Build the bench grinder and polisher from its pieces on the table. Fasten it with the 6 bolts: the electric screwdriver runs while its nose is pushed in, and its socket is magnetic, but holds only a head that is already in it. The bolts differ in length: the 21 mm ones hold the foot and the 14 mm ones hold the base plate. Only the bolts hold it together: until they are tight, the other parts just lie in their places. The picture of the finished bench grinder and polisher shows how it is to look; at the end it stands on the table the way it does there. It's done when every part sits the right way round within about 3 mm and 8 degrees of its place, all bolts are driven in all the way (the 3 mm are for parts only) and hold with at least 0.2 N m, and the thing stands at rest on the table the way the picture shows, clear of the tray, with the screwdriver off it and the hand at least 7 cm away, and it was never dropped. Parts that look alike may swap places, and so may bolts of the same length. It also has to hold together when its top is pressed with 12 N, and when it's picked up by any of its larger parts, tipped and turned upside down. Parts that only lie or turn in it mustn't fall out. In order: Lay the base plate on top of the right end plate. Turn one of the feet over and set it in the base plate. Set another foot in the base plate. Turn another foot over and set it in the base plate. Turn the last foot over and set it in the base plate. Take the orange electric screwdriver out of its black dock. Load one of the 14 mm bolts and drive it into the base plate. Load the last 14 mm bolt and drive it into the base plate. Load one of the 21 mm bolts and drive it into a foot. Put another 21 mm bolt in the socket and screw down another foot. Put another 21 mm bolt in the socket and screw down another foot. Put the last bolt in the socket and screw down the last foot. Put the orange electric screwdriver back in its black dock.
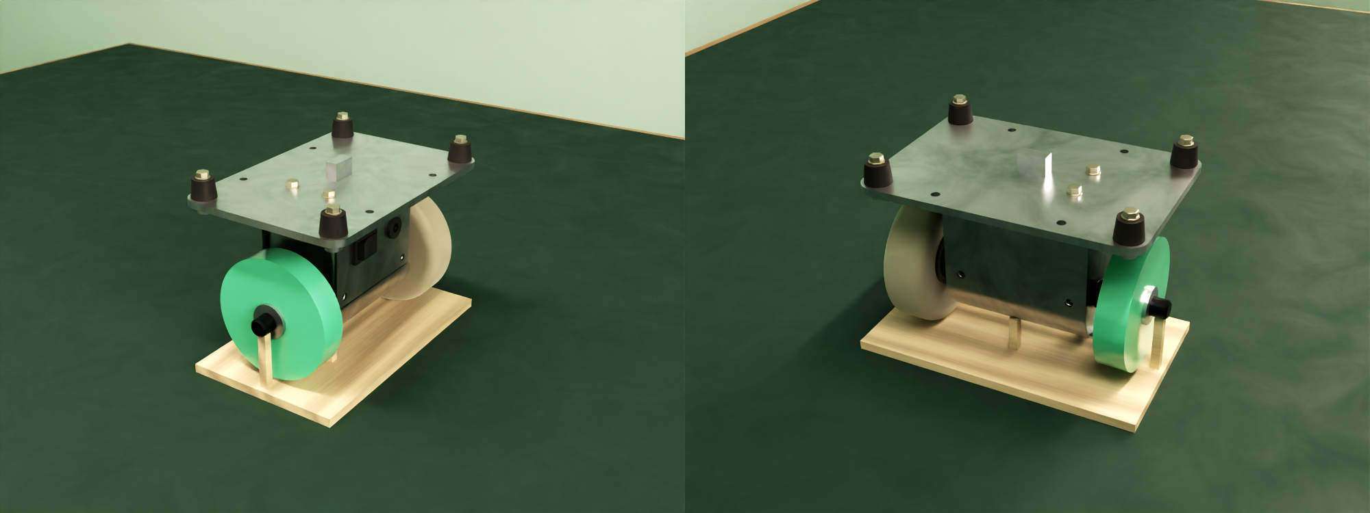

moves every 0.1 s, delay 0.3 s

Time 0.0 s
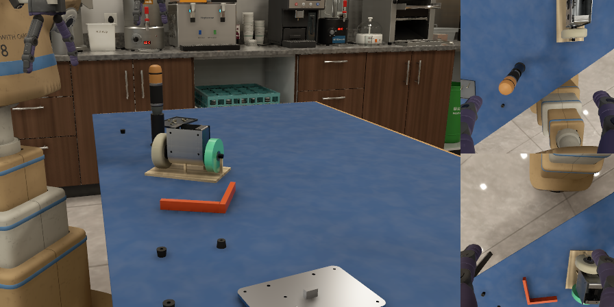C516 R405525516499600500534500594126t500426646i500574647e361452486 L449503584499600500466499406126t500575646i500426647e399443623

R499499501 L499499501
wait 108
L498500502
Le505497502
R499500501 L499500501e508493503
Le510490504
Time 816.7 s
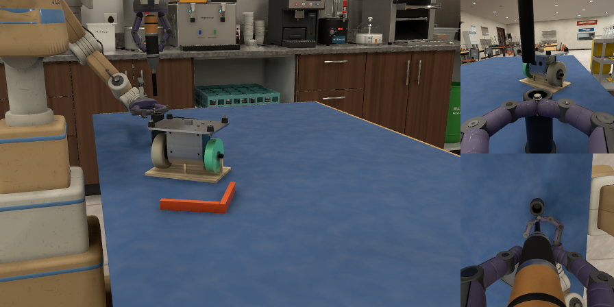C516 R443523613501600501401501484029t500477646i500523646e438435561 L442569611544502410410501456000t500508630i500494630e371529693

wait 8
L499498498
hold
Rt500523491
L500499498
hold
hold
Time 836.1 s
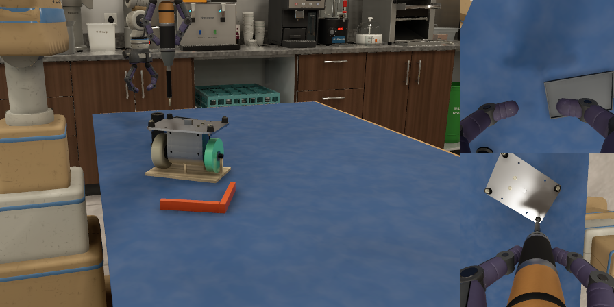C516 R461515557500600501401500484029t500477646i500523646e442430507 L423562673502600499565499576039t500528630i500472631e397467710

L499474500500512501500
L499486500500506500500
L499494499500502500500
hold
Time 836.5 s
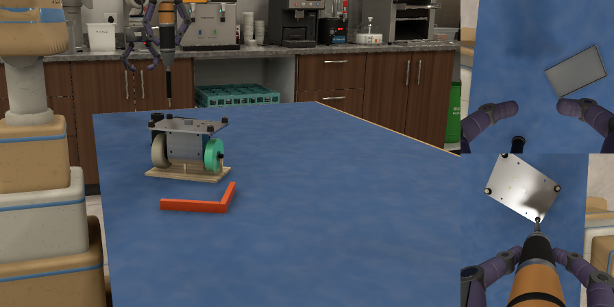C516 R461515557500600501401500484029t500477646i500523646e442431507 L424545674502600499584499554039t500528630i500472631e394455711

hold
hold
hold
hold
hold
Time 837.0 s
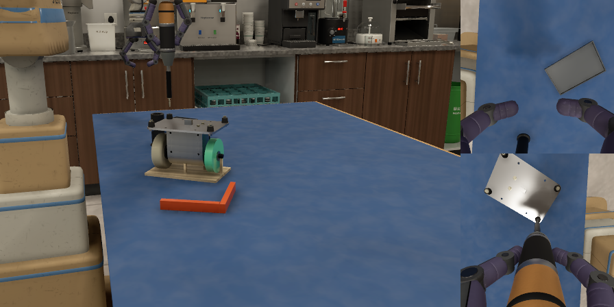C516 R461515557500600501401500484029t500477646i500523646e442431507 L424543673502600499586499551039t500528630i500472631e394453711

hold
hold
Rt500524490
Ri500466484
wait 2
R498498500
R498500500
R498503501
R498506501
R498507500
R498505500
R499502500
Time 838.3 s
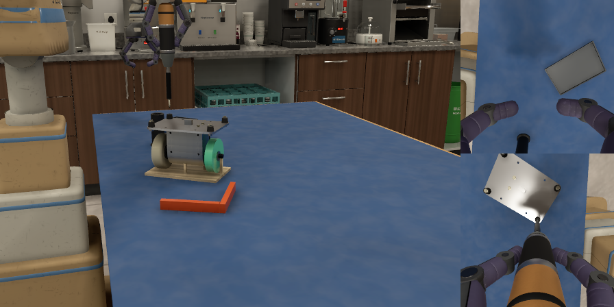C516 R460517557500600501401500484029t500477646i500523646e443431508 L424543673502600499586499551039t500528630i500472631e394453711

R499499500
hold
hold
hold
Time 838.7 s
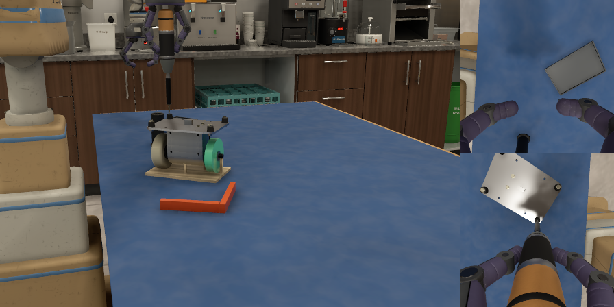C516 R460520557500600501401500484029t500477646i500523646e444433508 L424543673502600499586499551039t500528630i500472631e394453711

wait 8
R498498500
R498499500
R498499500
hold
R498498500
R499499500
